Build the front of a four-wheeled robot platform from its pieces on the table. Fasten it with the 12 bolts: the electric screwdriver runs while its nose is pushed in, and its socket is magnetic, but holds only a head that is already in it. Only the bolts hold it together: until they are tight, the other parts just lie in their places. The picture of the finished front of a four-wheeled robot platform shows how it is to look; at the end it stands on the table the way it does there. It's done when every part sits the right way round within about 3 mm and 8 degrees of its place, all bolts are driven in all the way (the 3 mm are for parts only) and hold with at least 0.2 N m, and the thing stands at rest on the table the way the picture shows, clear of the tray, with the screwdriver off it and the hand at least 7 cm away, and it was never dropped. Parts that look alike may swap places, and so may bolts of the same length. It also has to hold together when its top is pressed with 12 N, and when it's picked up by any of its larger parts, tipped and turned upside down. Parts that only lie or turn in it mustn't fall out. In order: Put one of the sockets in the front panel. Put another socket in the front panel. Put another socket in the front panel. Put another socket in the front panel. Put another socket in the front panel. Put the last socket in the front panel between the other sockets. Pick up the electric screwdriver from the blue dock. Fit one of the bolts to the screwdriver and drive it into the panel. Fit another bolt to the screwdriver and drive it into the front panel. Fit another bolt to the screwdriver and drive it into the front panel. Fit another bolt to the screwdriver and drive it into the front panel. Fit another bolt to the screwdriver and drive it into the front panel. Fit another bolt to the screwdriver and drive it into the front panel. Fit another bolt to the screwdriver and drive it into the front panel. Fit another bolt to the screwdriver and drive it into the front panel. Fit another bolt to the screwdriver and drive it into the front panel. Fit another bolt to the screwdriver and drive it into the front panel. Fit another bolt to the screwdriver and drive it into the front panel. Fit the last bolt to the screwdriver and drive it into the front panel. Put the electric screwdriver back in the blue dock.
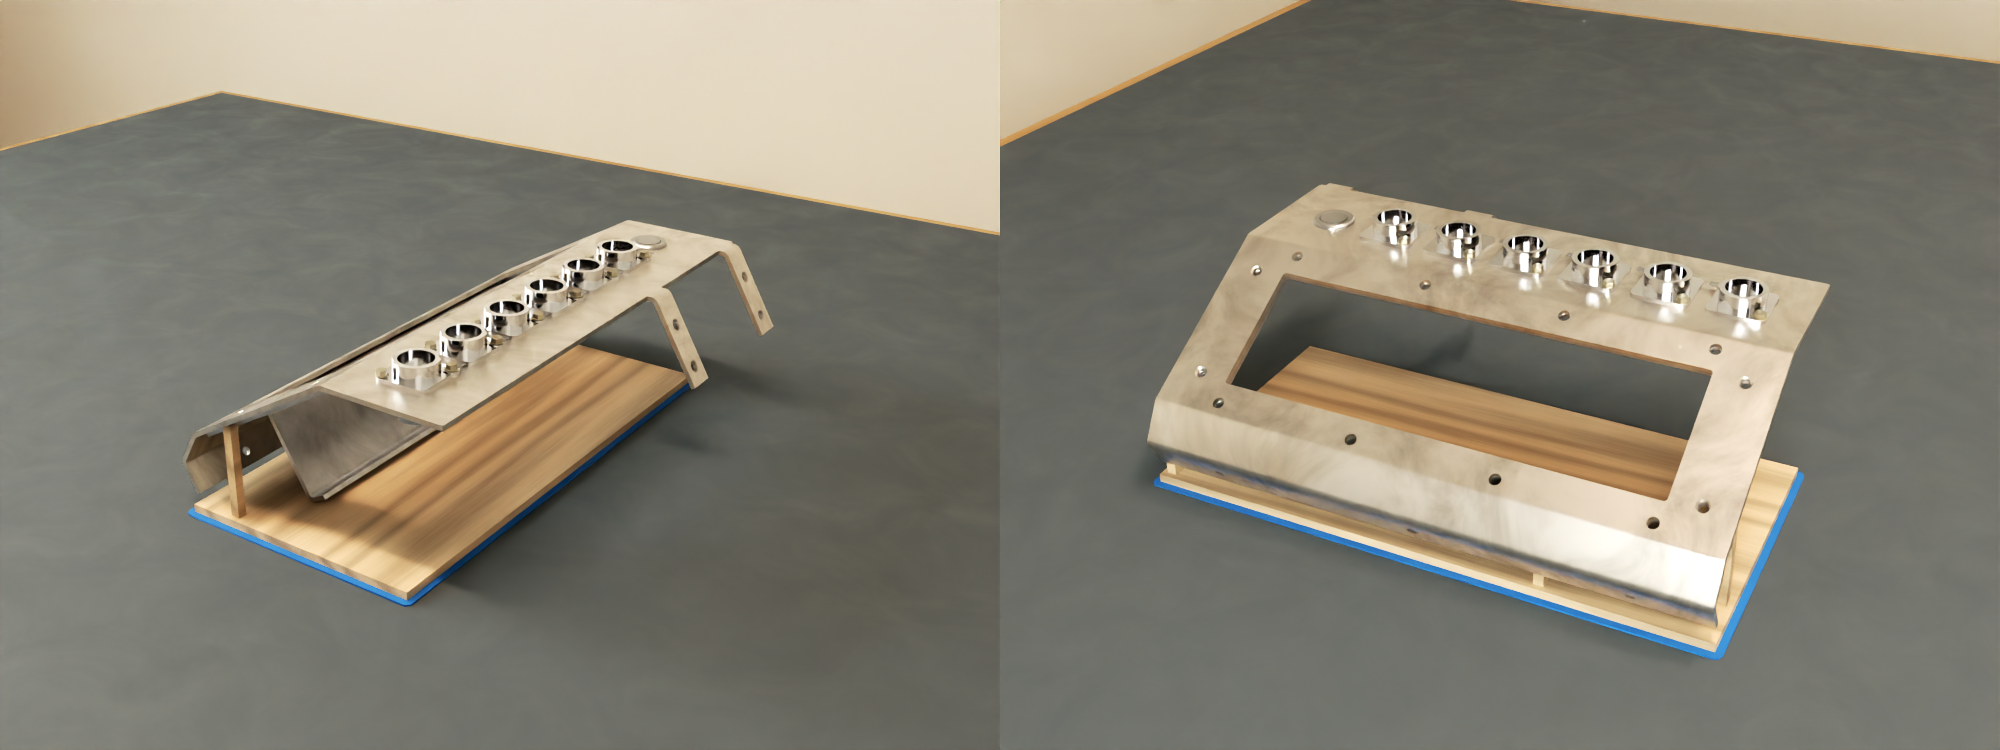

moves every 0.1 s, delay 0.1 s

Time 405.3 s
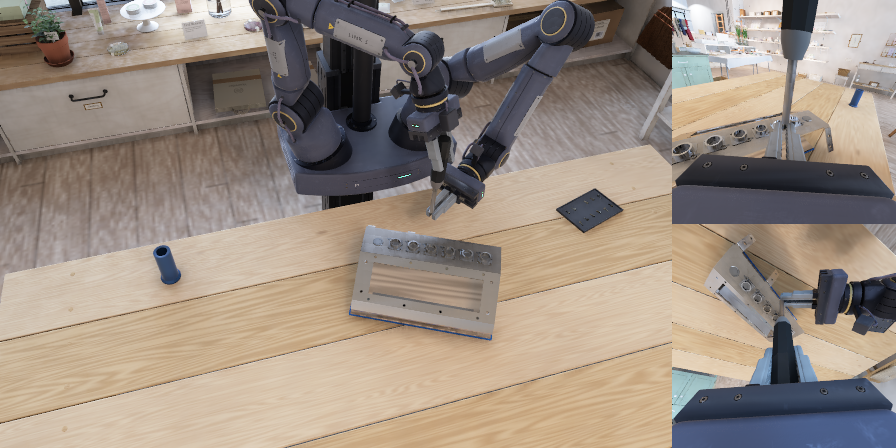C549 R559695462526593474570500571028e476630517 L557734463431518430429499570013e628655526

hold
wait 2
L500499501500499500497
L500499501500499500506
hold
L501500502
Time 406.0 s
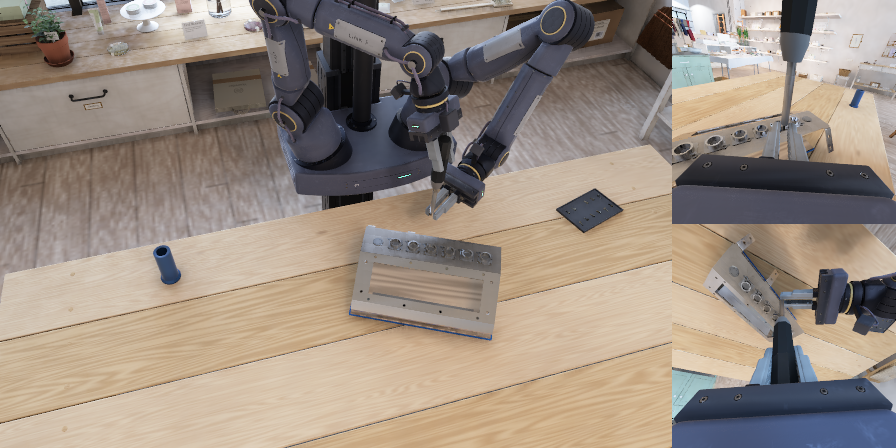C549 R559695462526593474570500571028e476630516 L557734463431518430428499570010e628655526

L506501508
R499498500 L514502514501500500500
R500497498 L525504519505500500500
R505496498 L535505520510499500500
R509497494 L543508521515497499500
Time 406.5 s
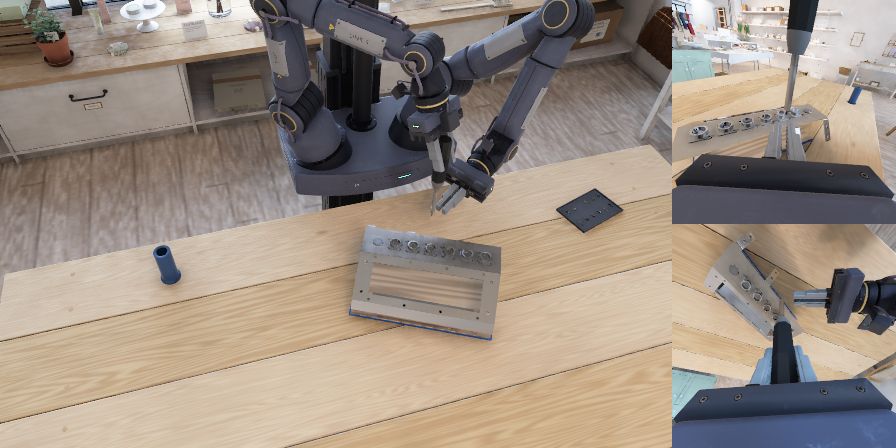C549 R559695461526593473570501571028e477630516 L566735469432522430428496569006e630653532

R513499490 L548509520519496498500
R517500487 L550510518522495498500
R521501484 L552511517525493498500
R522501482500499500500 L553511516527491498500
R523501481 L555510515528489497500
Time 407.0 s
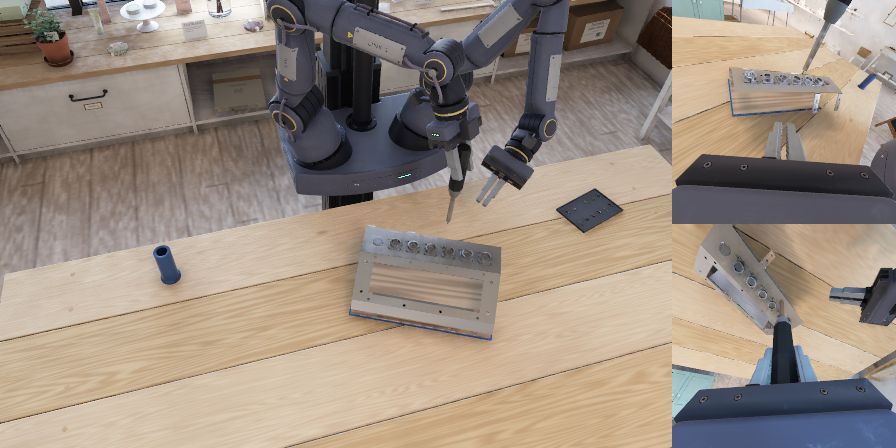C549 R568695454526593474570500571028e485632511 L592741478439550438421474556006e624643549

R523501482 L555511514529487495500
R523502482 L554511515529485494500
R522503482 L554511514528484493500
R521504483 L554511514526483492500
R519505484500499499500 L554511513525482491500
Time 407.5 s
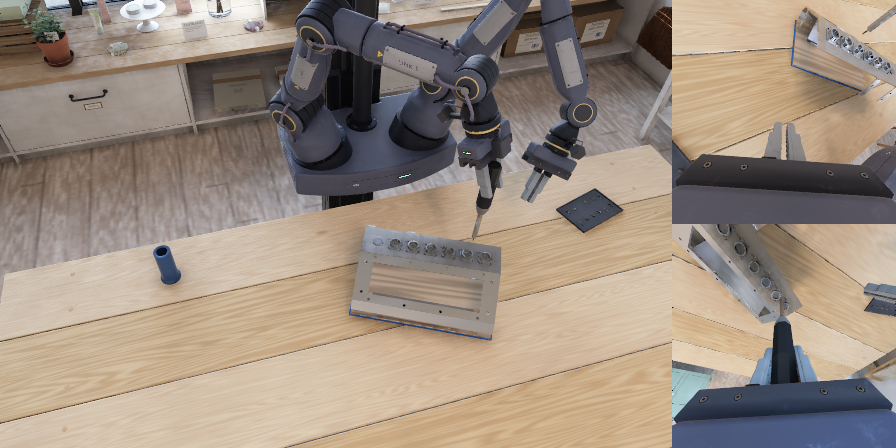C549 R581697443526593474570501572028e499638502 L623747486460582459408463515006e618638551

R517505485 L555512514524482490500
R514506487 L553512514521482490500
R511508490 L554513514519482489500
R506509495 L551514514516484489500
R502509498 L547515512514487490500
